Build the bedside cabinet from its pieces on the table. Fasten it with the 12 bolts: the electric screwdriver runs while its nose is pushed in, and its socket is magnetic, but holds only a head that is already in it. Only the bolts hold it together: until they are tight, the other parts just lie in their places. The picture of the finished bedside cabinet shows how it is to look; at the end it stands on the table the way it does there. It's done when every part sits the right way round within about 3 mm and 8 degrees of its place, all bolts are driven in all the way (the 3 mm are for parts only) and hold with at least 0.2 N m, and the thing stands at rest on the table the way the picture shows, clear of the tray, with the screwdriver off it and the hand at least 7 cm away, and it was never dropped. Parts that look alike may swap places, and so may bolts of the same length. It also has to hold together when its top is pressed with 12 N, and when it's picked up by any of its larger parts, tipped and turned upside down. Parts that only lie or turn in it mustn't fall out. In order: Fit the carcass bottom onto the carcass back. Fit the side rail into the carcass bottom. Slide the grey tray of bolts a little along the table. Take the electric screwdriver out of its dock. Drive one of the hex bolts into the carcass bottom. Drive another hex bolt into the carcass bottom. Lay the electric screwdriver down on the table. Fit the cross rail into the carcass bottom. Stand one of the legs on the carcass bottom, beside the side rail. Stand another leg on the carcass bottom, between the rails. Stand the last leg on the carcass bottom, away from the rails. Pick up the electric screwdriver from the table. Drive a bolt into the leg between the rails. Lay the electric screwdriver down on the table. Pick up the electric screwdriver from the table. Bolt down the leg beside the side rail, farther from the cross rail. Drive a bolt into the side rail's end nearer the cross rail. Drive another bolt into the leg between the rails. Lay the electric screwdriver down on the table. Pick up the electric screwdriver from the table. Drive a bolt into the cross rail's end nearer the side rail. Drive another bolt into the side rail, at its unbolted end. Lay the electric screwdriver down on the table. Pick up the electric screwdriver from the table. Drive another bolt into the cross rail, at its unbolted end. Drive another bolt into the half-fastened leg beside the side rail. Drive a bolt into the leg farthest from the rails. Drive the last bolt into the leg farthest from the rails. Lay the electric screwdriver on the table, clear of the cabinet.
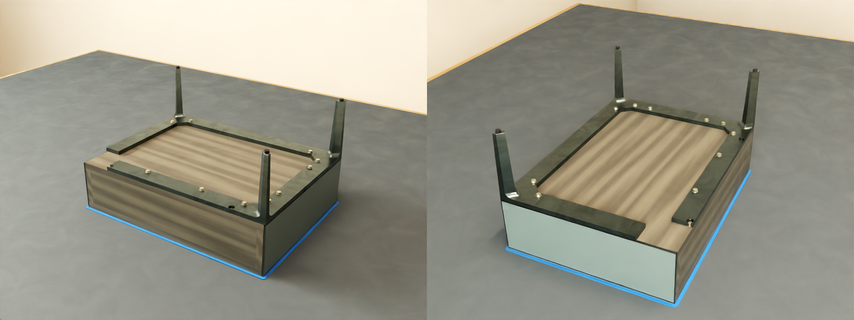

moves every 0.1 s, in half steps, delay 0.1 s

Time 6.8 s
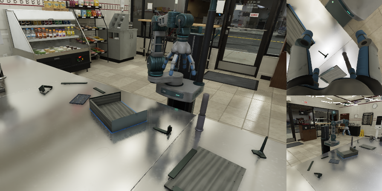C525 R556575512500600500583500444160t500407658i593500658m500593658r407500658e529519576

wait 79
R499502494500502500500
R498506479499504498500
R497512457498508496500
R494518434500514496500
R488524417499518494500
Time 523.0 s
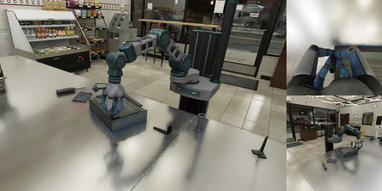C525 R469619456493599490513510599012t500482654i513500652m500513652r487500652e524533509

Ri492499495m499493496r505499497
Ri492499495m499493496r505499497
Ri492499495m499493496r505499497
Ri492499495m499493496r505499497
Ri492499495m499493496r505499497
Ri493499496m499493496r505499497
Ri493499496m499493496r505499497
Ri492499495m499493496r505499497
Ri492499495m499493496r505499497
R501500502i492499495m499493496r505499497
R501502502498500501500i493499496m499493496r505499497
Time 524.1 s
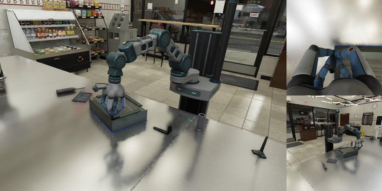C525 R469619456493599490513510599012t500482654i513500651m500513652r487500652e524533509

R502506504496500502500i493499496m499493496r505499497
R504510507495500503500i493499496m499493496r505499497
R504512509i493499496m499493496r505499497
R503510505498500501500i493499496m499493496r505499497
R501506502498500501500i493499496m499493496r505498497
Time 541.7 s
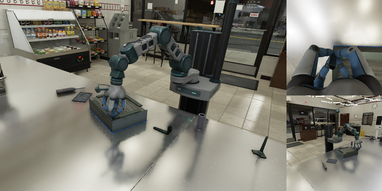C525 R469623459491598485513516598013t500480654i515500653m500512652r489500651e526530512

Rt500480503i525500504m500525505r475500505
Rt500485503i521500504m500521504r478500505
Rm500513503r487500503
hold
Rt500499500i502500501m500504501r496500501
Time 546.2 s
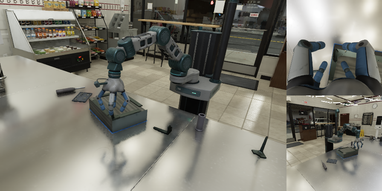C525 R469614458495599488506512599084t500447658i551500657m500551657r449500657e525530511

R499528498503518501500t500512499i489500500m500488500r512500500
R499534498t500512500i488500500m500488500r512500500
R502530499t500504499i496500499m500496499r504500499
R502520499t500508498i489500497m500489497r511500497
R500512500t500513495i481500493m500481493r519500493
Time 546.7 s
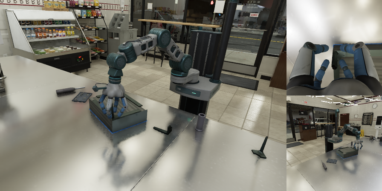C525 R469621458493599491517510598052t500465657i536500657m500536657r464500657e525533509

Rt500514495i479500492m500479492r521500492
Rt500510497i485500494m500485494r515500494
Rt500492505i512500506m500512506r488500506
Rt500489505
Rt500493504i511500506m500511506r488500506
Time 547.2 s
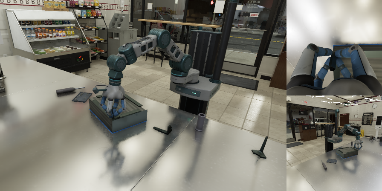C525 R469622458493599491517511598030t500474656i523500654m500522654r478500654e525533509

Rt500503501i500500502m500499502r500500502
hold
Rt500505500i496500500m500495500r504500500
Rt500501500i499500500m500498500r501500500
Rt500505498i493500497m500493497r507500497
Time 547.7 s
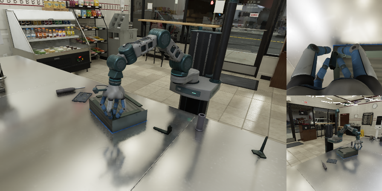C525 R469622458493599491517511598032t500474658i526500657m500525657r474500657e525533509

Rt500510496i486500494m500486494r514500494
Rt500513494i481500491m500481491r519500491
hold
Rt500506497i493500497m500490495r507500497
Rt500507497i492500497m500488494r509500496
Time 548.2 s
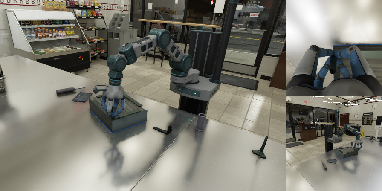C525 R469622458493599491517511598013t500482654i514500652m500515653r486500652e525533509

hold
Ri492500496
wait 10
R499498498
R499494498
R498488496
R499484494
R500488491
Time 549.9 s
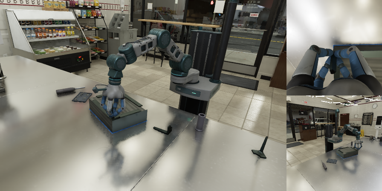C525 R469621457493599491517511598013t500482654i513500653m500515654r486500653e525533509

R500492491
hold
hold
hold
hold
hold
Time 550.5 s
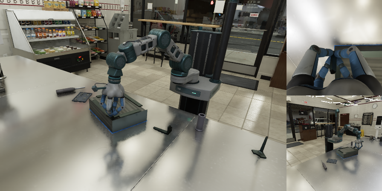C525 R469619456493599491517511598013t500482654i513500653m500515654r486500653e525534508

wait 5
Rm499488493
Rm499488493
Rm499488493
Rm499488493
Rm499488493
Rm499488493
Rm499488493
R501502502498500501500m499488493
R504504503497500504500m499488493
R504508503497500504500m499488493
R503510505497498504500m499488493
R501512506497498504500m499488493
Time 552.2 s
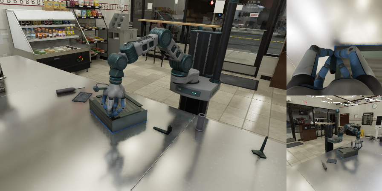C525 R469621456491599489516512598013t500482654i513500653m500515654r486500653e526532509

R500508504m499488493
R502504504m499488493r509499495
R503502505m499488493r509499495
R505502506m499488493r509499495
R504502504m499488493r509499495
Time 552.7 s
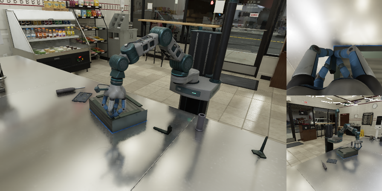C525 R470622457489599488515514598013t500482654i513500653m500515654r486500653e526531510

R500502504i492499495m499488493r509499495
R496502504i492499495m499488493r509499495
Rm499488493r509499495
R499504503i492499496m499488493r509499495
R500504500i492499496m499488493r509499495
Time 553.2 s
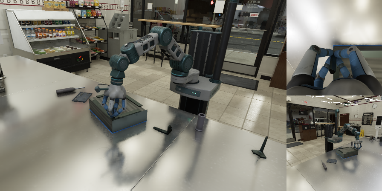C525 R470622458489599488515514598013t500482654i513500652m500514653r486500653e527530510

R497506499i492499496m499488493r509499495
R497508499m499488493r509499495
R498508496t500506498i493499497m499491496r508499497
Ri493499497m499491496r507499497
Ri493499497m499491496r507499497
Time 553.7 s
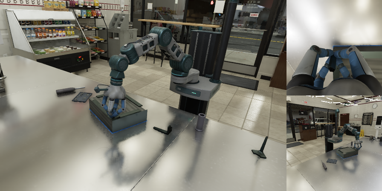C525 R469623458489599488516514598009t500484654i512500652m500512652r488500652e526531510

Ri492499496m499491496r507499497
Ri492499496m499491496r507499497
Ri492499495m499491495r507499496
Ri492499495m499491495r508499496
Ri492499495m499491495r508499496
Ri493498496m499492496r507498497
Ri493498496m499492496r507498497
Ri492498496m499492496r507498496
Ri492498496m499492496r508498496
Ri492498496m499492496r508498496
Ri492498495m499492495r507498496
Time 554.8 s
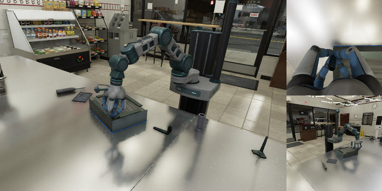C525 R469623458489599488516514598008t500484654i511500652m500512652r488500652e526531510

Ri492498495m499492495r507498496
Rt500507496i492498495m499492496r507498496
Ri492498495m499492496r507498496
Ri492498495m499492496r507498496
R502506499t500504498i496499498m499496498r504499498
R502504499t500501500i499500500m500499500r501500500
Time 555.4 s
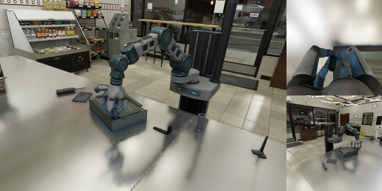C525 R469623458489599488516514598009t500484654i511500652m500512652r488500652e526531510

Rt500498500i502500500m500502500r498500500
Rt500496500i504500500m500504500r496500500
Rt500488501i514500502m500514502r487500502
Rt500477502i526500504m500526504r474500504
Rt500482502i522500504m500522504r479500504
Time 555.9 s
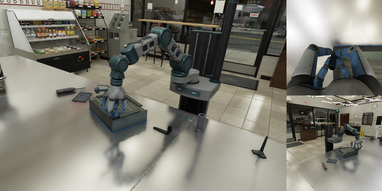C525 R469623458490599488516514598035t500471656i525500655m500525655r475500654e526531510

hold
Rt500498501r495500501
Ri502500501
R500496500t500489501i513500501m500513501r487500501
R501490502t500485500i516500501m500516501r484500501
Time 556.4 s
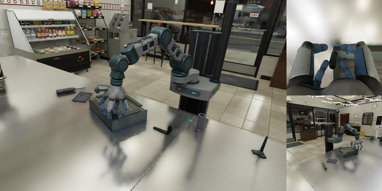C525 R469623458490599488515514598060t500460657i539500657m500539657r461500657e526531510

R501480502500494500500t500491500i510500500m500510500r490500500
R499474503500480500500t500489500i512500500m500512500r487500500
R498472501500464500500r491500500
R498474501500452500500i507500500
R500478500500452500500
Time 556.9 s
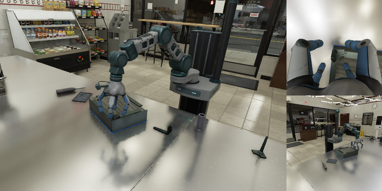C525 R469617458492599486497514599096t500442658i557500658m500558658r442500658e526529512

R499484498500460500500
R499488498500474500500
R500496500499488498500
hold
R498500501500500500500
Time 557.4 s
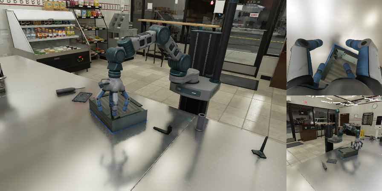C525 R469614458496599484471514595099t500441658i559500658m500559658r441500657e524529514

hold
hold
hold
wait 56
R500500500500498500500
R500500500501490502500
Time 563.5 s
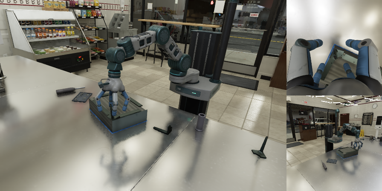C525 R469614458496599484471514595099t500441658i559500658m500559658r441500657e524529514

R500500500503480501500
R500498500504464503500
R500498500503450505500
R501498497504444507500
R501500497504442507500
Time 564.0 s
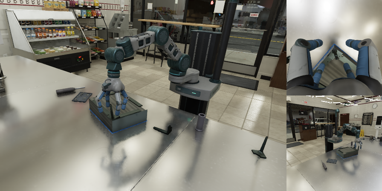C525 R469614458497599486439510578099t500441658i559500658m500559658r441500657e522531514

R501500497505440506500
R499498498505440506500
R499498498503440505500
R500498500503440505500
R498498501503440505500
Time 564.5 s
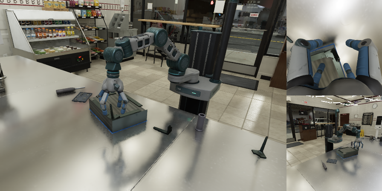C525 R469614457499599488408504539099t500441658i559500658m500559658r441500657e521532513

R501500497503440505500
R499500498503440505500
R499500498503440505500
R499498498504440503500
R501498497504442503500
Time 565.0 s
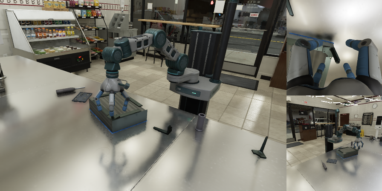C525 R469613457501600491403499478099t500441658i559500658m500559658r441500657e519535513

R499498498502442504500
R499498498502440504500
R500500500501440502500
R499500498501440502500
R499500498501440502500
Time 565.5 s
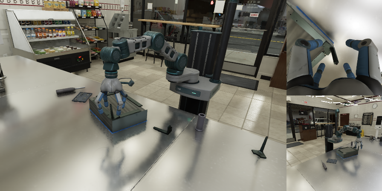C525 R469613456503600493429497429099t500441658i559500658m500559658r441500657e516538512

R501500497501440502500
R499500498501440502500
R497498499501440502500
R499498498501442502500
R500500500501448502500
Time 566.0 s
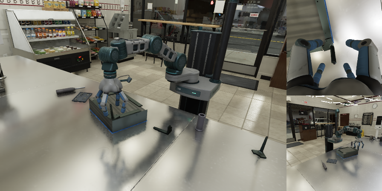C525 R469613456504600496478497402099t500441658i559500658m500559658r441500657e514542512

R500500500498462501500
R500500500500476500500
R500500500500488500500
hold
hold
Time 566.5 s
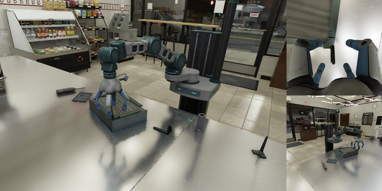C525 R469613456505600497499497400099t500441658i559500658m500559658r441500657e513544512

hold
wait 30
Rt500502500i498500500m500498500r502500500
R500504500t500512500i488500500m500488500r512500500e496506504
R501512502
R500522504t500512500i488500500m500488500r512500500
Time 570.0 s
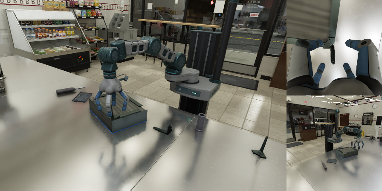C525 R469613456505600497499497400086t500448658i553500658m500553658r447500658e513544512

R500532504501498502500t500513500i488500500m500487500r512500500
R501534502t500513500i487500500m500487500r512500500
R499530503t500508500i488500500m500488500r512500500
R500520500t500506500i494500500m500494500r505500500
R500514500t500502500i499500500m500498500r502500500
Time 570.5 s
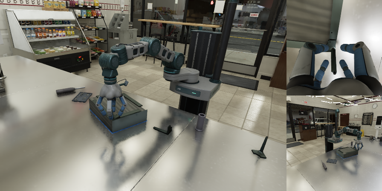C525 R469621457504600497500497400053t500464658i537500658m500537658r462500658e513545513

R500508500t500506498i493500498m500493498r506500498
Rt500501500i498500500m500498500r503500500
Rm500499500
hold
hold
Rt500506500i495500500m500495500r505500500
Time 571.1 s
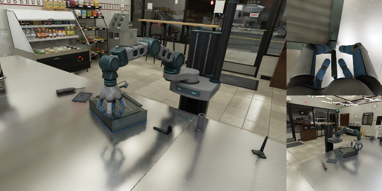C525 R469623457504600497500497400045t500468658i532500658m500532657r467500658e513546513

hold
Rt500506500i494500500m500495500r505500500
Rt500504500i494500500m500495500r505500500
Rt500503499i496500499m500497499r503500499
Rt500508497i490500496m500489496r511500496
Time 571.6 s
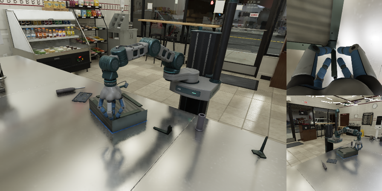C525 R469623457504600497500497400031t500475658i525500658m500526657r474500658e513546513

Rt500510496i486500494m500486494r514500494
Rt500512494i482500491m500482491r518500491
Rt500510496i485500493m500485493r515500493
Rt500509496i491500495r510500495
Ri492500496m500488494
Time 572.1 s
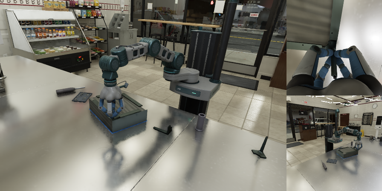C525 R469623457504600497500497400013t500483655i513500653m500516654r486500653e513546513

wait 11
R500498500
R500494500
R500490500498502501500
R501486497497506504500
R503486496496510506500
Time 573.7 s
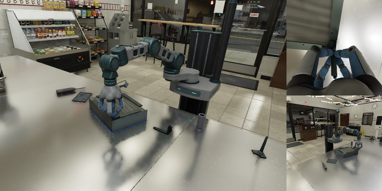C525 R469621457503600496499496400013t500483655i513500653m500516654r486500653e513544513

R502488495494514510500
R502492495492514511500
R501492497494512510500
R503494496495510507500i492499496
Ri492499496
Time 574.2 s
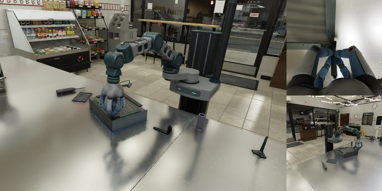C525 R469619455495600491489491401013t500483655i513500653m500516654r486500653e517538516

Ri492499496
Rr510499495
Ri492499495r510499495
Ri492499495r510499495
Ri492499495r509499495
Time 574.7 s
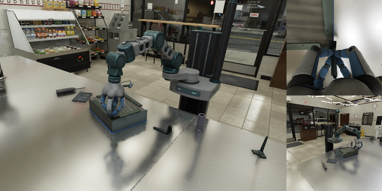C525 R469619455493599490486489401013t500483655i513500653m500516654r486500653e517537516

Ri492499496r510499495
Ri492499496r510499495
Ri492499496r510499495
Ri492499496r510499495
Ri492499496r510499495
Ri492499496r510499495
Ri492499496r510499495
Ri492499496r510499495
Ri492499495r510499494
Ri492499495r510499494
Ri492499495r510499494
Ri492499496r509499495
Ri492499496r509499495
Ri492499496r510499495
Ri492499496r510499495
Ri492499496r510499495
Ri492499496r510499495
Rt500509495i492499495r510499494
Ri492499495r510499494
Ri492499496m499488494r510499495
Ri492499496m499488494r510499495
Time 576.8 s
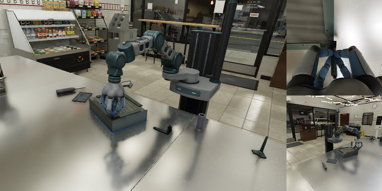C525 R469619455493599490487489401013t500483655i513500653m500516654r486500653e518537516

Ri492499496m499488494r510499495
Ri492499496m499488494r510499495
Ri492499495r510499494
Ri492499495r510499494
Ri492499495r510499494
Rt500509496i492499496r510499495
Ri492499496r510499495
R501502502i492498496r510498495
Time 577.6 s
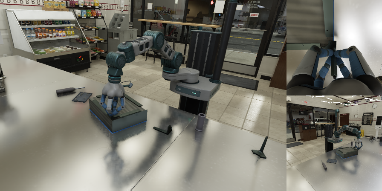C525 R469619455493599490487489401013t500483655i513500653m500516654r486500653e518537516

R499504503504498498500i492498495m499488493r510498494
R500508504504496496500i492498495m499488493r510498494
R501514506506496495500i492498495m499488493r510498494
R502516508506498495500i492498496m499488494r510498494
R500512504i492498496m499488494r510498494
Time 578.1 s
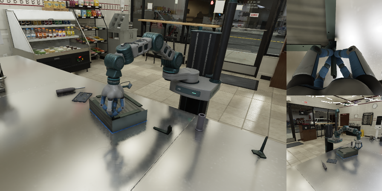C525 R469621456496600494489493401013t500483655i513500653m500516654r486500653e516539515

R502508504502498499500i492498496m499488494r510498494
R504504504i492498495r510498494
R504502504i492498495r510498494
R504502507i492498495r510498494
R501502506i492498496r510498494
